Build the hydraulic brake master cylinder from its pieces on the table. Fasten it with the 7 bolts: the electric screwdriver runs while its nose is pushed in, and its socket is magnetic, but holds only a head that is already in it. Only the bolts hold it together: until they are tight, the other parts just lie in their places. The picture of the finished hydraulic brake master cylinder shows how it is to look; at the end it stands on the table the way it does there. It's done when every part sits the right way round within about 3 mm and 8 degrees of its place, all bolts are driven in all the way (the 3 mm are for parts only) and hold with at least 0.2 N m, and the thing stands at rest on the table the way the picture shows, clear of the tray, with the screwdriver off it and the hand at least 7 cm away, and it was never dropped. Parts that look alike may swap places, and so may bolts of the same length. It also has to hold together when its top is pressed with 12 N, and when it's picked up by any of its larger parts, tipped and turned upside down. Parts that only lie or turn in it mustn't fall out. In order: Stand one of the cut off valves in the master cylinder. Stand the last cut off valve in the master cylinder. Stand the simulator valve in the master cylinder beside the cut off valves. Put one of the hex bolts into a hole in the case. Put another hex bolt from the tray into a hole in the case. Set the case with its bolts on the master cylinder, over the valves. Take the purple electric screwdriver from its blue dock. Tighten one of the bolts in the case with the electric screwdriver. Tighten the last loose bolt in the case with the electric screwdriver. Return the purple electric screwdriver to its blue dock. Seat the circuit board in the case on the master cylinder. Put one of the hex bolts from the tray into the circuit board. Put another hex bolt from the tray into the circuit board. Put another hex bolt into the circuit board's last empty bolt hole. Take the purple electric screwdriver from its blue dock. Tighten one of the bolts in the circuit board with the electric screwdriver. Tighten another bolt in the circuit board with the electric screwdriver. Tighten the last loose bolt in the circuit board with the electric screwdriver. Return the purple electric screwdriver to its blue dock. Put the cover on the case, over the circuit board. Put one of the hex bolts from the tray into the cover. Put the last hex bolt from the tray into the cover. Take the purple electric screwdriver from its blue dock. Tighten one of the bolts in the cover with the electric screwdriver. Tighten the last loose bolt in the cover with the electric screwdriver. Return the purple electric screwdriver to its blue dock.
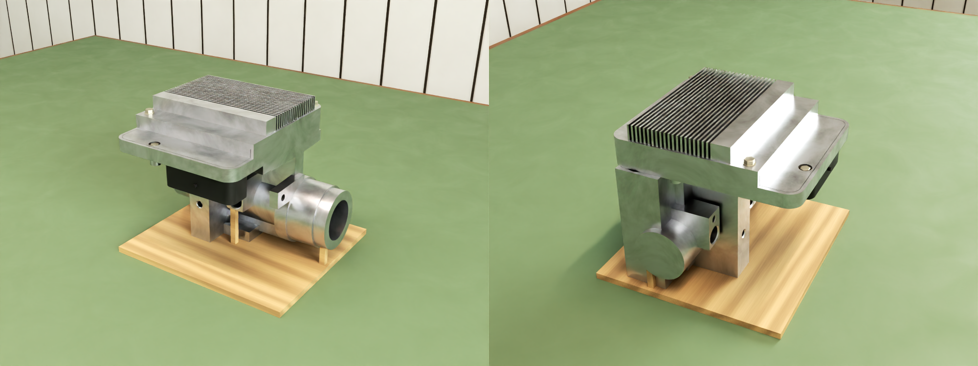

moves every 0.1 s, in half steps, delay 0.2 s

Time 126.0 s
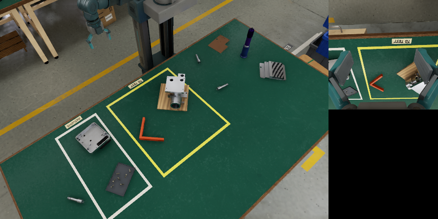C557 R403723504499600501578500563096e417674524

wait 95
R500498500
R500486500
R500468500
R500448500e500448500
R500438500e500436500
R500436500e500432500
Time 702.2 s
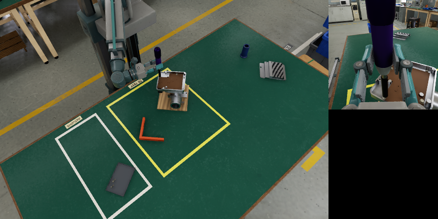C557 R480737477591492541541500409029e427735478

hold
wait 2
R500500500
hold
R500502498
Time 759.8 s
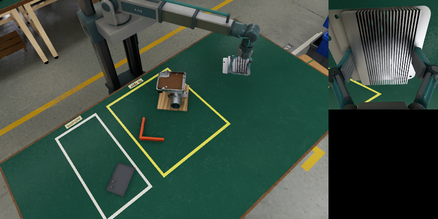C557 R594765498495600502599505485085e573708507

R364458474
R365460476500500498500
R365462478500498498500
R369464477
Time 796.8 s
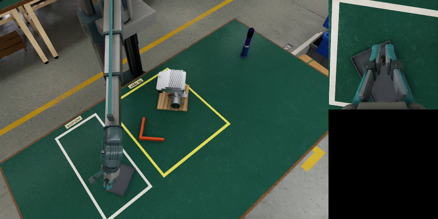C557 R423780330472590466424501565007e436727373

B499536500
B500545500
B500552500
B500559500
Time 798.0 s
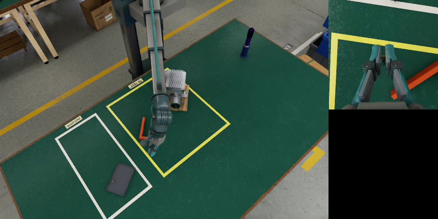C557 R475780372472590466424501565007e485727413

B500550500
B500541500
B500532500
B500522500
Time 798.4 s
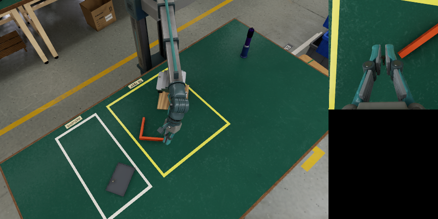C557 R491780385472590466424501565007e504727429

B500512500
hold
hold
hold
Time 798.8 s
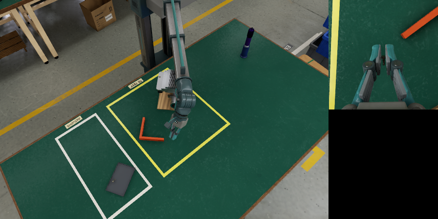C557 R499780392472590466424501565007e512727435

hold
hold
hold
hold
hold
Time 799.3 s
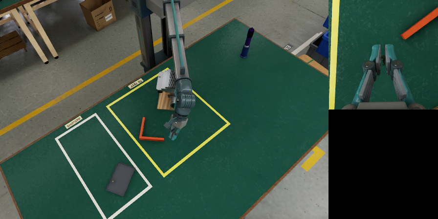C557 R498780392472590466424501565007e512727435

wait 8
R501496506498502502500
R505490515496502509500
R512480530489506516500
R515472544483512526500
R517466556480516532500
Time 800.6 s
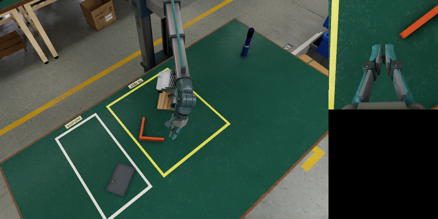C557 R499779393469589465425500566007e513727436

R516464560478516535500
R517462564477516537500
R517464564477516537500
R517464566477516537500
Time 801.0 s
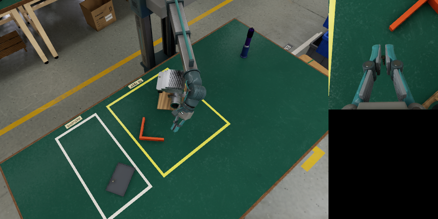C557 R502774402452578459431495572007e523727447

R517464566477518537500
R518464570477518537500
R518464572477518537500
R518464572477516537500
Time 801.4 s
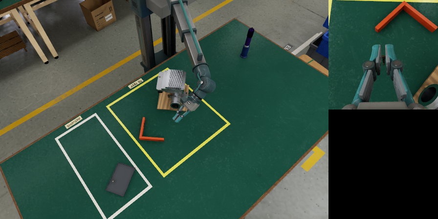C557 R504769411436563456438491578007e534730460

R518464570477516537500
R515464568477516539500
R515462566477518539500
R515460564477518537500
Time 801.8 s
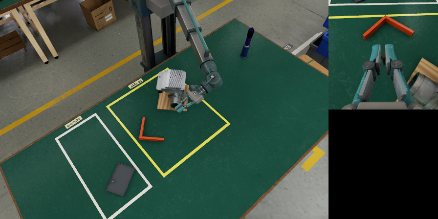C557 R508762424419540456448490585007e544735471

R519462564477518537500
R519464566477516537500
R521464567477516537500
R520466570477516537500
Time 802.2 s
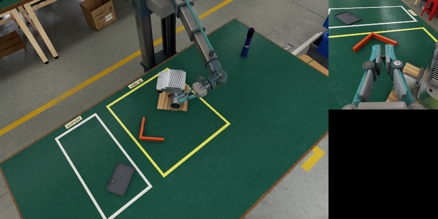C557 R511756435410516461459491591007e552741478

R520472570477518537500
R521480567477518537500
R523492563476516535500
R518504551481514528500
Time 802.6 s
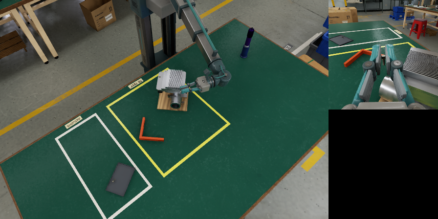C557 R514751446405492468469496595007e557748485

R513516534487510519500
R505520517
hold
R500508502
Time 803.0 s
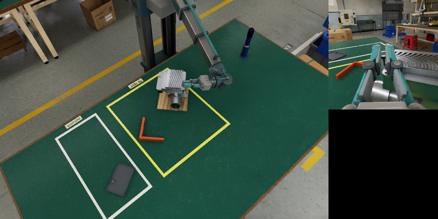C557 R517751453406476476475501597007e560757488

hold
hold
hold
hold
hold
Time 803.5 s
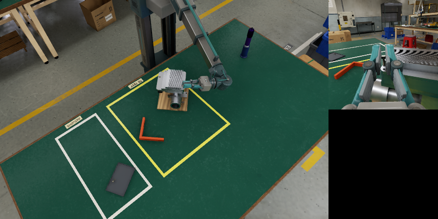C557 R517753454406474478476501597007e560760488

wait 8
R498502500
R498506500
R498508500502500502500
R500508500
R500508500
R500508500
R500508500498500500500
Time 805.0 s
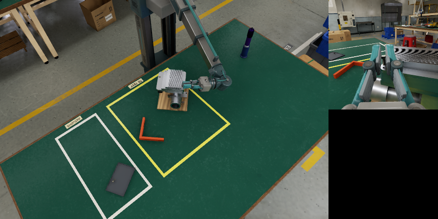C557 R517754454406474477476500597007e560761488

R500508500
hold
R500508498
R498508498502500500500
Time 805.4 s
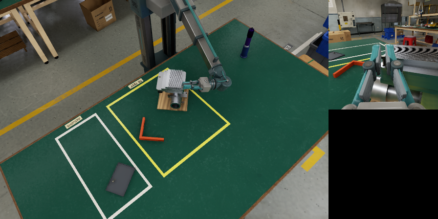C557 R517755454406473477476501597007e560762488

hold
R498510498
hold
hold
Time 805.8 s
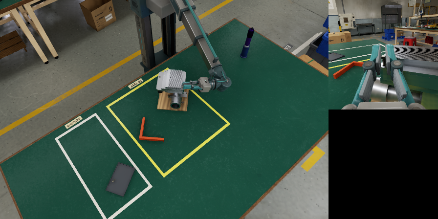C557 R517756454407473477476501597007e560763488

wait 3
R498508498
R498504498
R500500500
R504498499
R506498501
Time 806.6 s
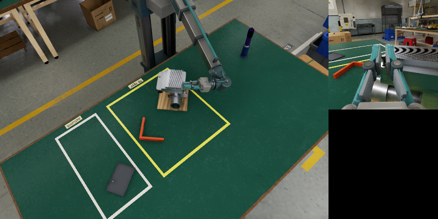C557 R517756454407472477476501597007e560763488

hold
R502502502
hold
R498504502
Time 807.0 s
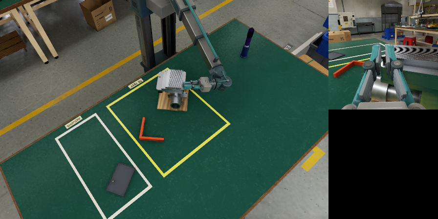C557 R518755454406473477476500597007e560762488

R500504502
R500506502
hold
hold
hold
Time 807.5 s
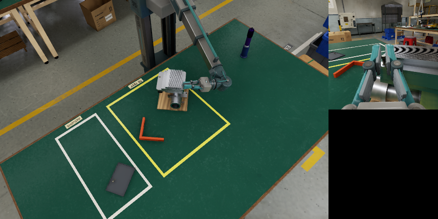C557 R518756454407473477476501597007e560762488

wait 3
R500504500
R498502500
R500500500
R500500498
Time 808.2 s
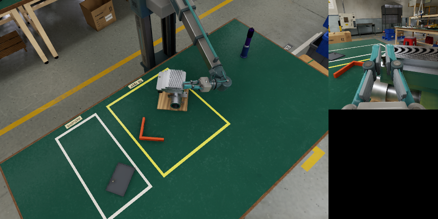C557 R518756455407473477476501597007e560763488

R502500498
hold
R502502498
hold
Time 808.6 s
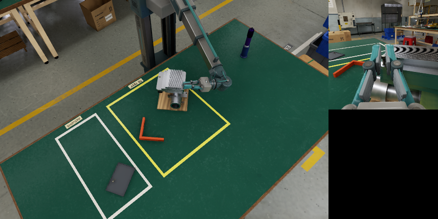C557 R518756454406473477476500597007e560762488

R500504498
hold
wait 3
R502504500
hold
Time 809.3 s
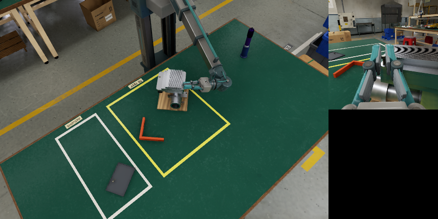C557 R518756454406473477476500597007e560762488

hold
R500500500500500500515
R500500500500500500506
hold
hold
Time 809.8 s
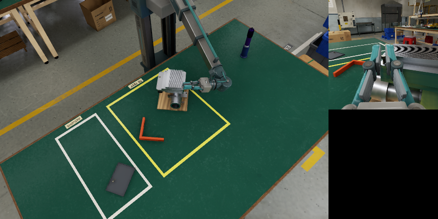C557 R518756454406473477476500597007e560763488

hold
hold
hold
hold
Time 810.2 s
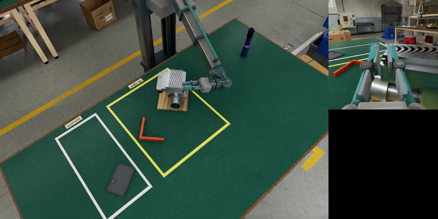C557 R518756454406473477476500597013e561763488

hold
hold
hold
hold
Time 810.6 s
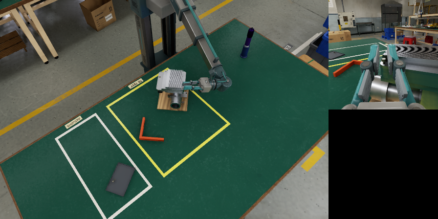C557 R518756454406473477476500597013e560763488

hold
hold
hold
hold
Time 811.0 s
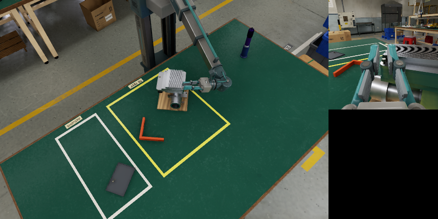C557 R518756454406473477476500597013e560763488

hold
hold
hold
hold
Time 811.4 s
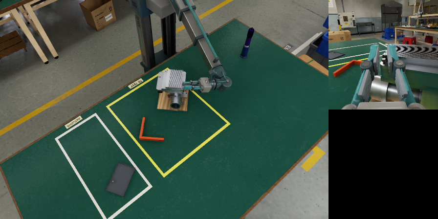C557 R518756454406473477476500597013e560763488

hold
hold
hold
hold
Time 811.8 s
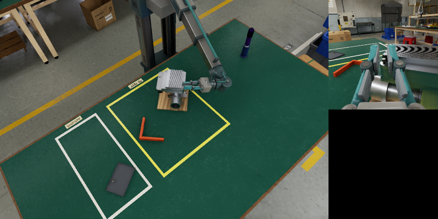C557 R518756454406473477476500597013e560763488

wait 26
R500498500
R500490500
R502476502
R500458502
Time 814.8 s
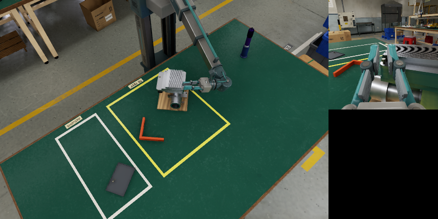C557 R518756454406473477476500597013e560763488

R500438502
R500418500
R502402498
R502394498
